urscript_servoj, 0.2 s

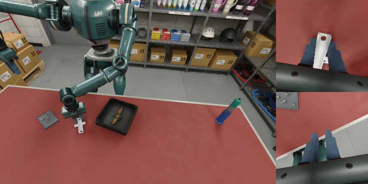R joints 123 66 -123 112 -79 83 57, 411 -322 256, 0 0 -100, -27 -96 -1, 14. L joints 62 0 -82 52 -117 79 -99, 516 -16 14, 0 0 -100, -47 88 0, 23. Torso joints 414. Base. Camera 900 328 677, -70 -2 -71, -7 100 5
servoj([2.1504, 1.1549, -2.1536, 1.9578, -1.3772, 1.4421, 1.0015]) # right
rq_move(221) # right
servoj([1.0859, -0.0054, -1.4347, 0.9105, -2.0436, 1.3783, -1.7226]) # left
rq_move(203) # left
set_torso([0.414])
set_base([0.000, 0.000, 0.0000])

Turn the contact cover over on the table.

servoj([2.1375, 1.1541, -2.1429, 1.9536, -1.3517, 1.4169, 1.0318]) # right
servoj([1.0995, 0.0061, -1.4299, 0.9411, -2.0369, 1.3992, -1.7094]) # left
rq_move(254) # left
set_base([0.000, 0.000, 0.0001])
